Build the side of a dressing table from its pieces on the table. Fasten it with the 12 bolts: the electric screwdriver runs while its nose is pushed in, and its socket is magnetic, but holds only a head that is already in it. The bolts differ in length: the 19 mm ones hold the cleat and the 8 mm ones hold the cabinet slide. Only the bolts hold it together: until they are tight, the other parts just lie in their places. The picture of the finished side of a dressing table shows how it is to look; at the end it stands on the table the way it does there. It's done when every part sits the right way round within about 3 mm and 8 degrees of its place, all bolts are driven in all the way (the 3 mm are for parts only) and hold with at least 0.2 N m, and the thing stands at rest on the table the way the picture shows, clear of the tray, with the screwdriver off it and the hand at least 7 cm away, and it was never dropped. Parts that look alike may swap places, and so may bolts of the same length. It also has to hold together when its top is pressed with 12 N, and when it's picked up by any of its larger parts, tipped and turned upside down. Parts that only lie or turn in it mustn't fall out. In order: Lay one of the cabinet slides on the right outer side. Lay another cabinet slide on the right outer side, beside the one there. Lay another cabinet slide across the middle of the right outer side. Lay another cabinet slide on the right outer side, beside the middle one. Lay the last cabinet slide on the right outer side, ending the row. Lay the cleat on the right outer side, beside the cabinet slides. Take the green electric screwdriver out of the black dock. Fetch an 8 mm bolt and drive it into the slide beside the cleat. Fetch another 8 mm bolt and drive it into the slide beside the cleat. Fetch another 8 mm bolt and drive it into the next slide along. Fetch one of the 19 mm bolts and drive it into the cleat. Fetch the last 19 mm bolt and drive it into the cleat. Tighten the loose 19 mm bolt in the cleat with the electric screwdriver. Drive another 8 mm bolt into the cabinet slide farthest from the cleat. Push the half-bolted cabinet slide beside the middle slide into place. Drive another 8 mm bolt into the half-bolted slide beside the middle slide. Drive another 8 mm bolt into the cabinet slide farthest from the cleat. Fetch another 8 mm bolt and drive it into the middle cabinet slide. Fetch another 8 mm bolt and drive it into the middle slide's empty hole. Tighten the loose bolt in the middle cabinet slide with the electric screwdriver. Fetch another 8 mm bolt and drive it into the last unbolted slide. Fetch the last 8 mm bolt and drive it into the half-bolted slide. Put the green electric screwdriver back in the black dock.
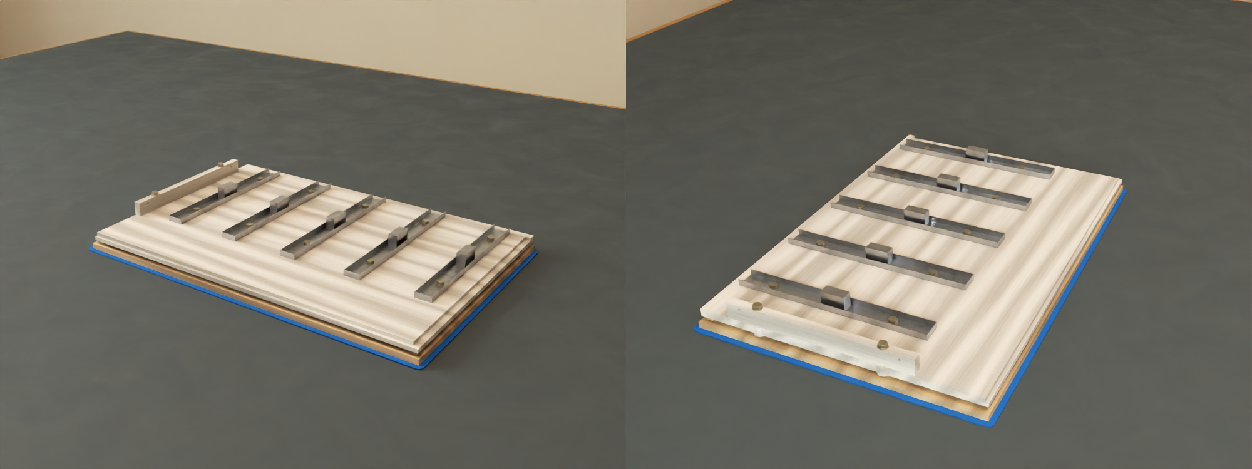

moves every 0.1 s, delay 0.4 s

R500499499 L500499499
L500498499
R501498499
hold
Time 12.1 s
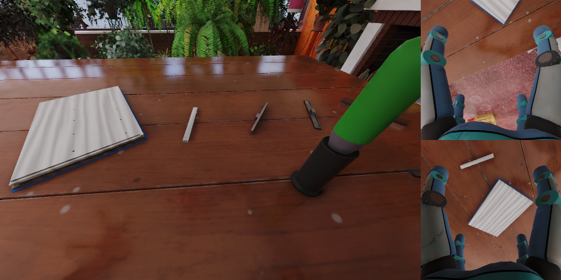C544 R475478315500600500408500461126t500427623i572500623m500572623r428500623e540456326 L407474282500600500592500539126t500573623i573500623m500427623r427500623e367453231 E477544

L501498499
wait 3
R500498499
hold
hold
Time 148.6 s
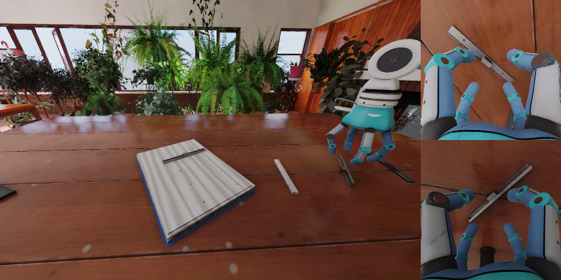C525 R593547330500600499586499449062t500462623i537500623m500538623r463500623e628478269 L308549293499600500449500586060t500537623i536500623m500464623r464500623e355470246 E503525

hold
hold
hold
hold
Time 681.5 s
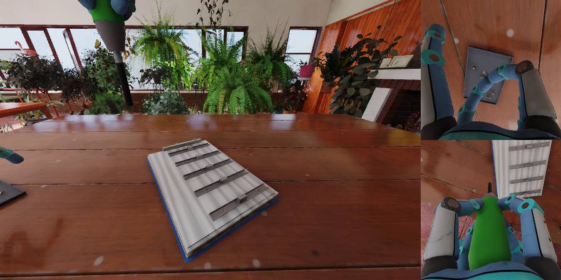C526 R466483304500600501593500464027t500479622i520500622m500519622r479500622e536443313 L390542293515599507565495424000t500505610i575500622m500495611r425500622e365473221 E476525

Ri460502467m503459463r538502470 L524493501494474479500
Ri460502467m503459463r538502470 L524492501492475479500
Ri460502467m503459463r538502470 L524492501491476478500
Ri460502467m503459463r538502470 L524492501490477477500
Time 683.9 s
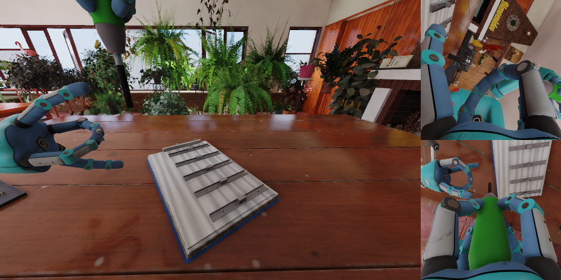C525 R470483302500600501594500465027t500479622i520500622m500519622r479500622e541443311 L460525299592499540461475589000t500505610i575500622m500495610r425500622e377510216 E476525

Ri460501467m503459463r538502470
Ri460501467m503459463r538501470
Ri460501467m503459463r538501470
Ri460501467m503459463r538501470
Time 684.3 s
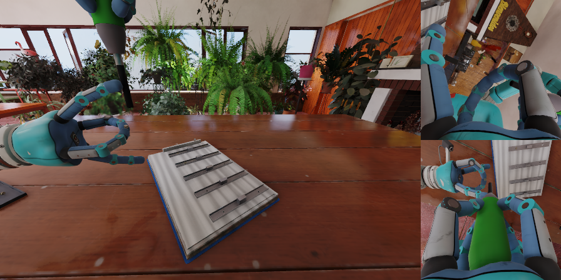C525 R470483302500600501594500465027t500479622i520500622m500519622r479500622e541443311 L468524302592499540461475589000t500505610i575500622m500495610r425500622e380510222 E476525

Ri460501467m503459463r538501470
Ri460501467m503459463r538501470
Ri460501467m503459463r538501470
Ri460501467m503459463r538501470
Ri460501467m503459463r538501470
Ri460501467m503459463r538501470
Ri460501467m503459463r538501470
Ri460501467m503459463r538501470
Ri460501467m503459463r538501470
Ri460501467m503459463r538501470
Ri460501467m503459463r538501470
Ri460501467m503459463r538501470
Ri460501467m503459463r538501470
Ri460501467m503459464r538501470
Ri460501467m503459464r538501470
Ri460501467m503459463r538501470
Ri460501467m503459463r538501470
Ri460501467m503459464r538501470
Ri460501467m503459464r538501470
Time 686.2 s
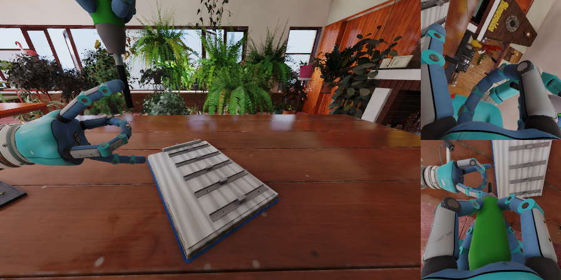C525 R470483302500600501594500465027t500479622i520500622m500519622r479500622e541443311 L468524302592499540461475589000t500505610i575500622m500495610r425500622e380510222 E476525

Ri460501467m503459464r538501470
Ri460501467m503459463r538501470
Ri460501467m503459463r538501470
Rt501531479i460501467m503459464r538501470
Rt501531479i460501467m503459464r538501470
Ri460501467m503459463r538501470
Ri460501467m503459463r538501470
Ri460501467m503459463r538501470
Ri460501467m503459463r538501470
Ri460501467m503459464r538501470
Ri460501467m503459464r538501470
Ri460501467m503459463r538501470
Ri460501467m503459463r538501470
Ri460501467m503459463r538501470
Ri460501467m503459464r538501470
R500497499500496500500i460501467m503459464r538501470 L501494499
R500497499500493500500i460501467m503459463r538501470 L501490499
R501498499500493500500i460501467m503459463r538501470 L500489499
R501498499500494501500i460501467m503459464r538501470 L500490499
R501498499500496501500i460501467m503459464r538501470
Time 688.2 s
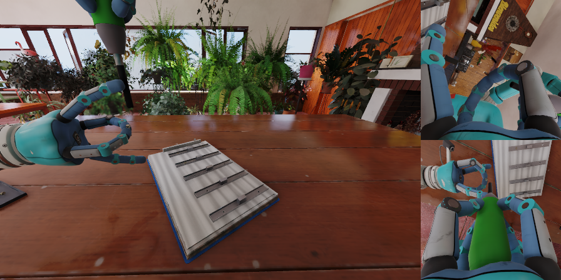C525 R470483302500600501594500465027t500479622i520500622m500519622r479500622e541443311 L468524302592499540461475589000t500505610i575500622m500495610r425500622e380510222 E476525

Ri460501467m503459464r538501470 L501497499
R500497499i460501467m503459463r538501470
Ri460501467m503459463r538501470
Ri460501467m503459464r538501470
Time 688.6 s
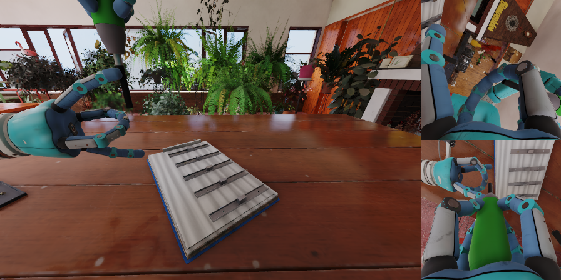C525 R470483302500600501597501475027t500479622i520500622m500519622r479500622e541444311 L468520302592499540461475589000t500505610i575500622m500495610r425500622e379508222 E476525

Ri460501467m503459464r538501470
Ri460501467m503459464r538501470
Ri460501467m503459464r538501470
Ri460501467m503459464r538501470
Ri460501467m503459464r538501470
Ri460501467m503459464r538501470
Ri460501467m503459464r538501470
Ri460501467m503459464r538501470
Ri460501467m503459464r538501470
Ri460501467m503459464r538501470
Ri460501467m503459464r538501470
Ri460501467m503459464r538501470
Ri460501467m503459464r538501470
Ri460501467m503459464r538501470
Ri460501467m503459464r538501470
Ri460501467m503459464r538501470
Ri460501467m503459464r538501470
Ri460501467m503459464r538501470
Ri460501467m503459464r538501470
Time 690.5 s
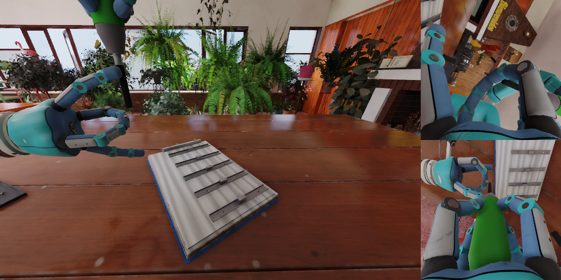C525 R470483302500600501597501476027t500479622i520500622m500519622r479500622e541444311 L468520302592499540461475589000t500505610i575500622m500495610r425500622e379508222 E476525

Ri460501467m503459464r538501470
Ri460501467m503459464r538501470
Ri460501467m503459464r538501470
Ri460501467m503459464r538501470
Ri460501467m503459464r538501470
Ri460501467m503459464r538501470
Ri460501467m503459464r538501470
Ri460501467m503459464r538501470
Ri460501467m503459464r538501470
Ri460501467m503459464r538501470
Ri460501467m503459464r538501470
Ri460501467m503459464r538501470
Ri460501467m503459464r538501470
Ri460501467m503459464r538501470
Ri460501467m503459464r538501470
Ri460501467m503459464r538501470
Ri460501467m503459464r538501470 L501497499
Ri460501467m503459464r538501470 L503495500
Ri460501467m503459464r538501470 L505493501
Ri460501467m503459464r538501470 L506492501
Ri460501467m503459464r538501470 L505493500
Ri460501467m503459464r538501470 L502493499
Ri460501467m503459464r538501470 L501494499
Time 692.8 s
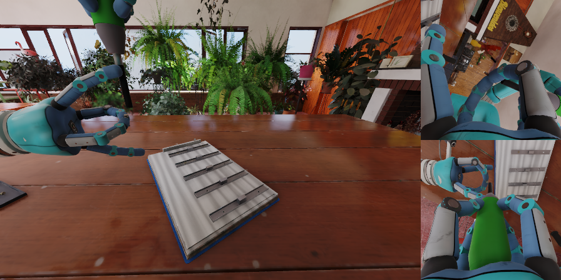C525 R470483302500600501597501476027t500479622i520500622m500519622r479500622e541444311 L469519303592499540461475589000t500505610i575500622m500495610r425500622e379508223 E476525

Ri460501467m503459464r538501470
Ri460501467m503459464r538501470 L500497499
Ri460501467m503459464r538501470 L500497500
Ri460501467m503459464r538501470
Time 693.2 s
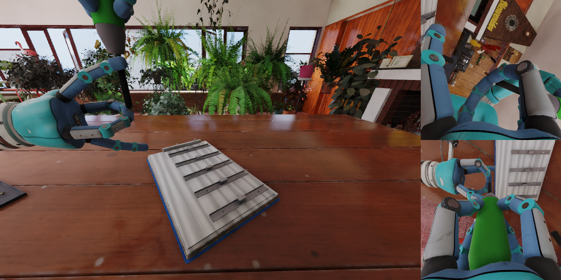C525 R470483302500600501597501476027t500479622i520500622m500519622r479500622e541444311 L470517303592499540461475589000t500505610i575500622m500495610r425500622e379506224 E476525

Ri460501467m503459464r538501470
Ri460501467m503459464r538501470 L500497499
Ri460501467m503459464r538501470
Ri460501467m503459464r538501470
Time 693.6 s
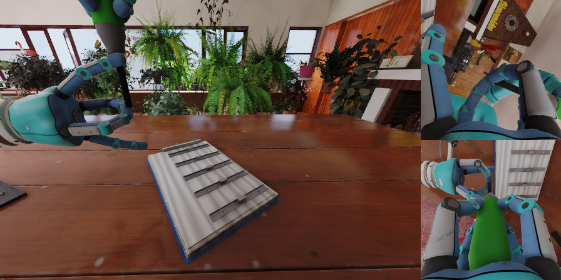C525 R470483302499600501597501476027t500479622i520500622m500519622r479500622e541444311 L470516303592499540461475589000t500505610i575500622m500495610r425500622e379506224 E476525

Ri460501467m503459464r538501470
Ri460501467m503459464r538501470
Ri460501467m503459464r538501470
Ri460501467m503459464r538501470
Rt501531478i460501467m503459464r538501470
Rt501531478i460501467m503459464r538501470
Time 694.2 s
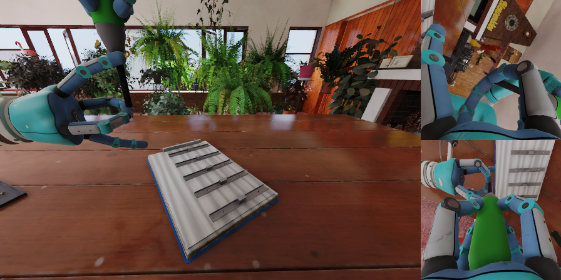C525 R470483302499600501597501476027t500479622i520500622m500519622r479500622e541444311 L470516303592499540461475589000t500505610i575500622m500495610r425500622e379506224 E476525

Ri460501467m503459464r538501470
Ri460501467m503459464r538501470 Lm500504497
Ri460501467m503459464r538501470 L501498498t500498499i502500499m500503498r498500499
Ri460501467m503459464r538501470 Lt500499499i505500498m500502498r495500498
Ri460501467m503459464r538501470 L501498498i507500496m500502499r493500497
Ri460501467m503459464r538501470 L501498498t500500499i508500495m500501499r492500496
Ri460501467m503459464r538501470 Li508500495r492500496
Ri460501467m503459464r538501470 L501498498i507500496r493500496
Rm503459464r538501470 Li506500496r495500496
Rt501531479m503459464r538501470 Lt500499500i504500497m500501500r495500496
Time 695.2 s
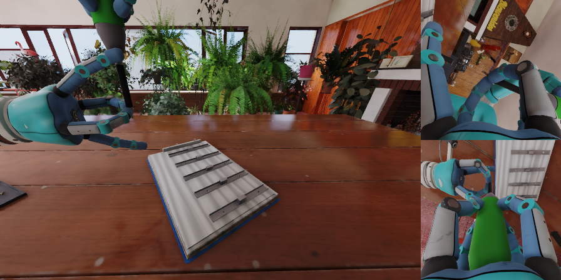C525 R470483302500600501597501476027t500479622i520500622m500519622r479500622e541444311 L470515303592499540461475589000t500506611i579500620m500494611r421500620e379506224 E476525

Rt501531479m503459464 Li504500498m500501500r495500496
Rm503459464 Li503500498
Rm503459464 L500500499
Rm503459464 L501503499i501500499
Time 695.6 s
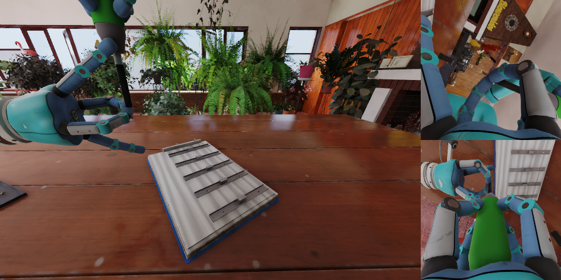C525 R470483302500600501597501476027t500479622i520500622m500519622r479500622e541444311 L471515303592499540461475589000t500506610i588500615m500494610r411500615e379506224 E476525

Rm503459464 L501504500m500500499r498500498
Rm503459464 L500505500t500500499
Rm503459464 L500505500m500501499
Rm503459464 L500505500
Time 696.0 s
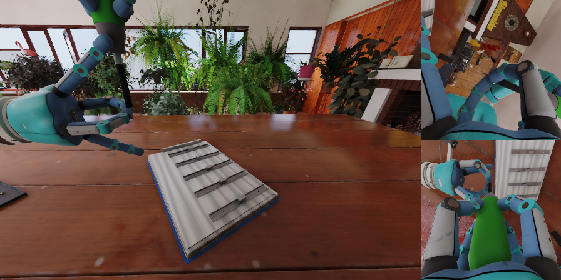C525 R470483302500600501597500476027t500479622i520500622m500519622r479500622e541444311 L471516303592499540461475589000t500506611i591500612m500494611r408500612e379506224 E476525

Rm503459464 L500507500
Rm503459464 L500510500
Rm503459464 L500507500i501500500
Rm503459464
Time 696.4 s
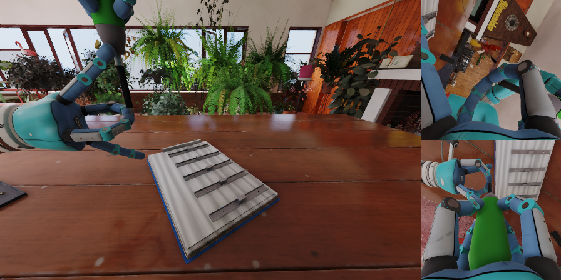C525 R470483302500600501597501476027t500479622i520500622m500519622r479500622e541444311 L471518303592499540461475589000t500506611i592500612m500493611r408500612e380507224 E476525

Rm503459464
Rm503459464
Rm503459464
Rm503459464 Li501500499
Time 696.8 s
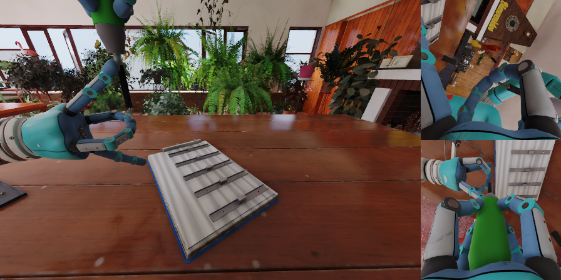C525 R470483302500600501597501476027t500479622i520500622m500519622r479500622e541444311 L470522303592499540461475589000t500506610i593500611m500494610r408500613e381510224 E476525

Rm503459464
Rm503459464
Rm503459464 Li499500500
Rm503459464
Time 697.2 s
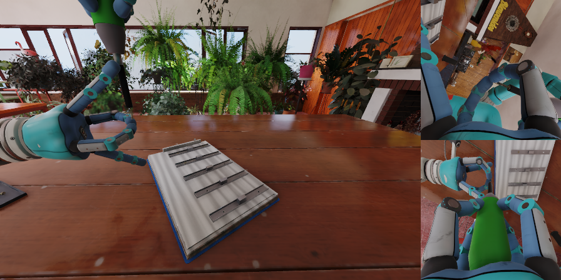C525 R470483302500600501597501476027t500479622i520500622m500519622r479500622e541444311 L470522303592499540461475589000t500506610i593500611m500494610r408500613e381510224 E476525

Rm503459464
Rm503459464
Rm503459464 L500499499r498500498
Rm503459464 L493499496t500501500m500499500
Rm503459464 L484499491t500503501i502500499m500497501
Rm503459464 L471500488499500502500t500505501i504500498m500494501r495500495
Rm503459464 L459501487498501506500
R500500505m503459464 L454505492495501515500t500503500
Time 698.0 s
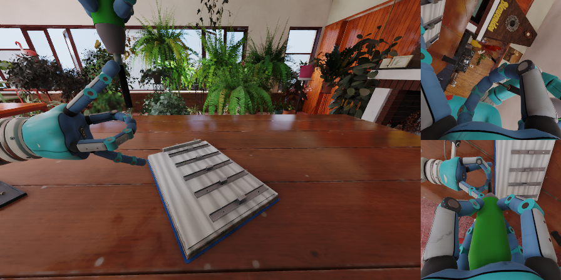C525 R470483302500600501597501476027t500479622i520500622m500519622r479500622e541444311 L470522303592499540461475589000t500506610i592500611m500494610r409500613e381510224 E476525

R501504513501501500500m503459464 L452510498492501526500
R501509525500502500500m503459464 L452511501490501531500i501500499
R501513535500503500500m503459464 L450510503489501532500i502500498
R500515540500503500500m503459464 L450511503489501532500
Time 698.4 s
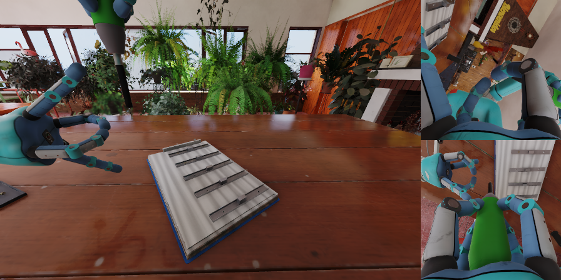C525 R470483302500600501597501476027t500479622i520500622m500519622r479500622e541444311 L458523299592503539463475589008t500511611i596500609m500490611r409500613e375505216 E476525

R500516541500503500500m503459464 L449511504489502532500e509450516
R500516542501503500500m503459464e495512502 L450511504488502532500
R500516543501503500500m503459464 L451512504488502532500e517467523
R500519541500503500500m503459464 L452515503488502531500
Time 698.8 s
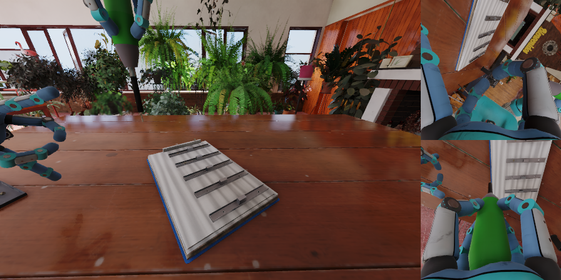C525 R470488312500600501596500473027t500479622i520500622m500519622r479500622e542448313 L436530299582546535475475593011t500512611i595500610m500488611r408500612e369479217 E476525

R499515538501503500500m503459464 L453511505488503532500
R501518528501503500500m503459464 L458513503488503530500
R501523517m503459464 L463515503488503528500
R500525509m503459464 L474520503491502520500
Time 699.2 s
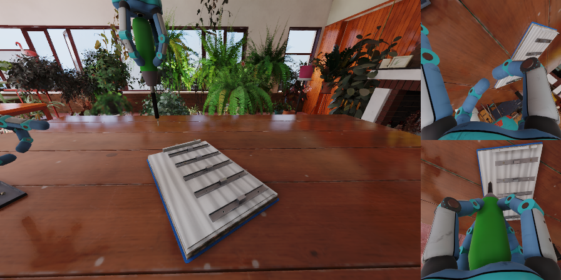C525 R470497332500600501595500468027t500479622i520500622m500519622r479500622e539454314 L413537301550584521488483598011t500512611i595500610m500488611r408500612e374462225 E476525

R500526504m503459464 L487525501496501509500
R500521500m503459464 L496526498
R500515498m503459464 L500521498
R501508498m503459464 L502512499
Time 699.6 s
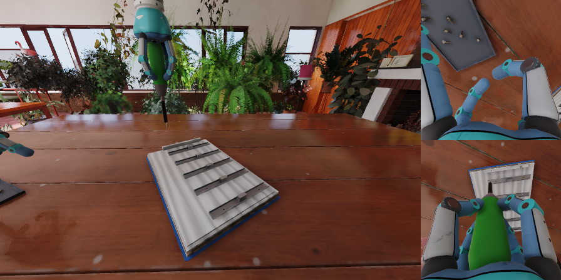C526 R466504347500600501594500465027t500479622i520500622m500519622r479500622e530459315 L387542304508600503496497600011t500512611i595500610m500488611r408500612e379454239 E476525

Rm503459464
R500497499m503459464
Rm503459464
Rm503459464
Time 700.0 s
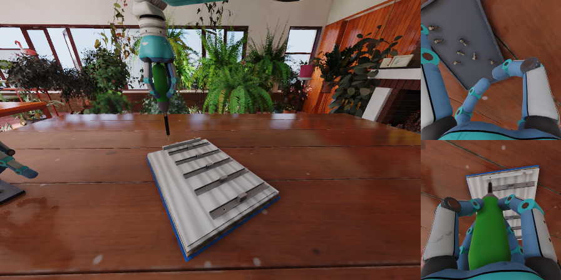C526 R466515348500600501594500465027t500479622i520500622m500519622r479500622e531464316 L384553305500600499497501600011t500512611i595500610m500488611r408500612e381460243 E476525

Rm503459464
Rm503459464
Rm503459464
Rm503459464
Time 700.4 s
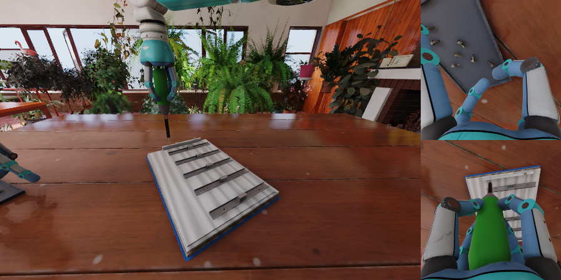C526 R466516348500600501594500465027t500479622i520500622m500519622r479500622e531465316 L384554305500600499497501600011t500512611i595500610m500488611r408500612e381461244 E476525

Rm503459464
Rm503459464
Rm503459464
Rm503459464
Rm503459464
Rm503459464
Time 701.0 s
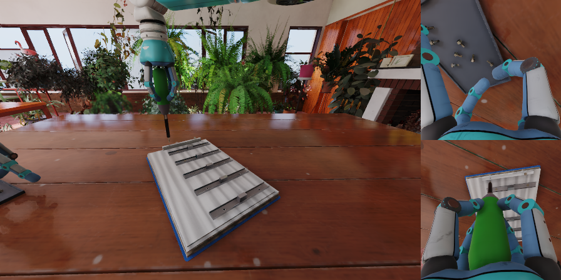C526 R465516348500600501594500465027t500479622i520500622m500519622r479500622e531465316 L384554305500600499497501600011t500512611i595500610m500488611r408500612e381461244 E476525

Rm503459464
Rm503459464
Rm503459464
Rm503459464
Rm503459464
Rm503459464
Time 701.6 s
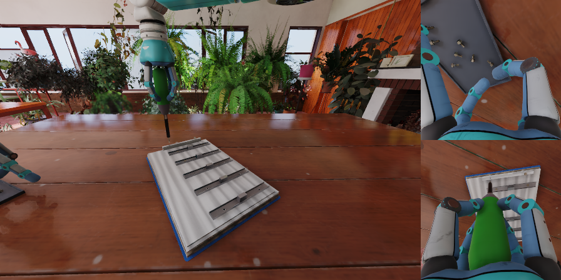C526 R465516348500600501594500465027t500479622i520500622m500519622r479500622e531465316 L384554305500600499497501600011t500512611i595500610m500488611r408500612e381461244 E476525

Rm503459464
Rm503459464
Rm503459464
Rm503459464
Rm503459464
Rm503459464
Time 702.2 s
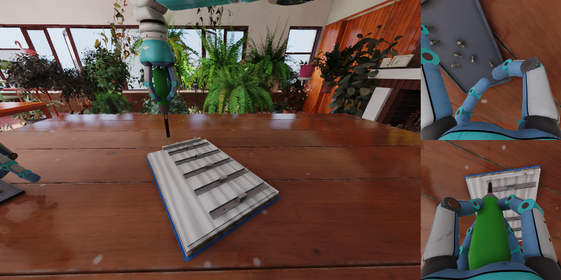C526 R466516348500600501594500465027t500479622i520500622m500519622r479500622e531465316 L384554305500600499497501600011t500512611i595500610m500488611r408500612e381461244 E476525

Rm503459464
Rm503459464
Rm503459464
Rm503459464
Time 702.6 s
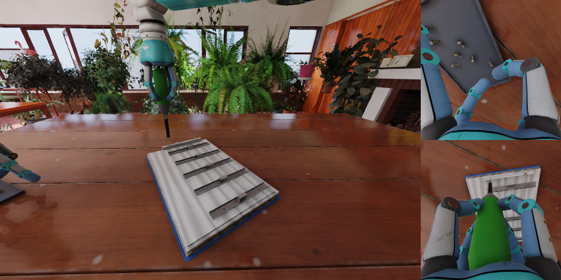C526 R466516348500600501594500465027t500479622i520500622m500519622r479500622e531465316 L384554305500600499497501600011t500512611i595500610m500488611r408500612e381461244 E476525

Rm503459464
Rm503459464
Rm503459464
Rm503459464
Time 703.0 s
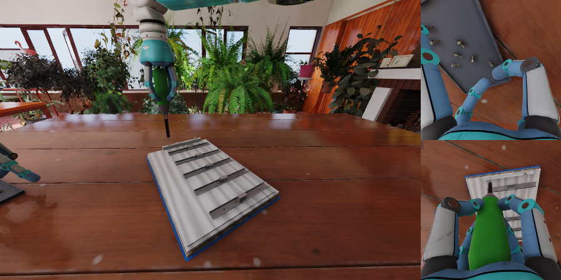C526 R466516348500600501594500465027t500479622i520500622m500519622r479500622e531465316 L384554305500600499497501600011t500512611i595500610m500488611r408500612e381461244 E476525

Rm503459464
Rm503459464
Rm503459464
Rm503459464
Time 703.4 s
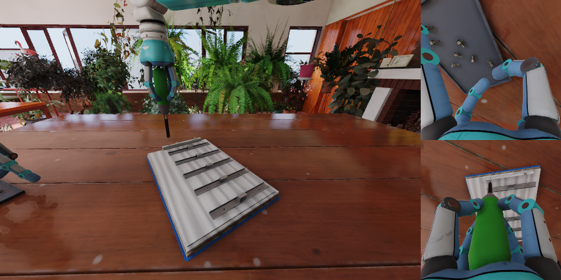C526 R466516348500600501594500465027t500479622i520500622m500519622r479500622e531465316 L384554305500600499497501600011t500512611i595500610m500488611r408500612e381461244 E476525

Rm503459464
Rm503459464
Rm503459464
Rm503459464
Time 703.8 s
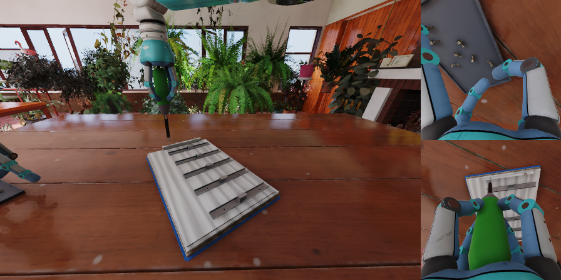C526 R466516348500600501594500465027t500479622i520500622m500519622r479500622e531465316 L384554305500600499497501600011t500512611i595500610m500488611r408500612e381461244 E476525

Rm503459464
Rm503459464
Rm503459464
Rm503459464
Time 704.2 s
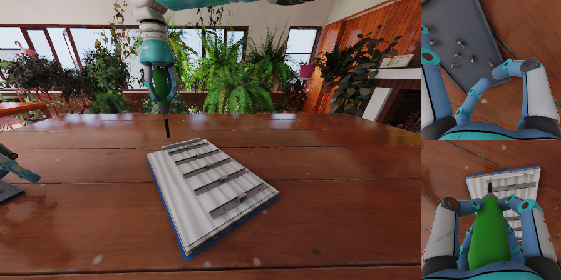C526 R466516348500600501594500465027t500479622i520500622m500519622r479500622e531465316 L384554305500600499497501600011t500512611i595500610m500488611r408500612e381461244 E476525

Rm503459464
Rm503459464
Rm503459464
Rm503459464
Rm503459464
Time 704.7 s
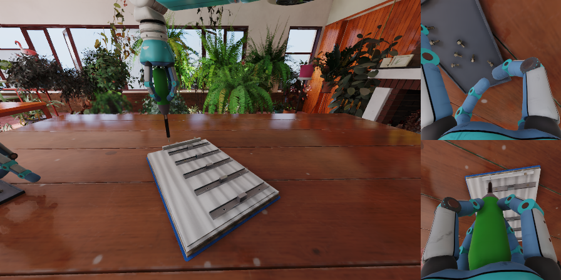C526 R466516348500600501594500465027t500479622i520500622m500519622r479500622e531465316 L384554305500600499497501600011t500512611i595500610m500488611r408500612e381461244 E476525

Rm503459464
Rm503459464
Rm503459464
Rm503459464
Rm503459464
Rm503459464
Rm503459464
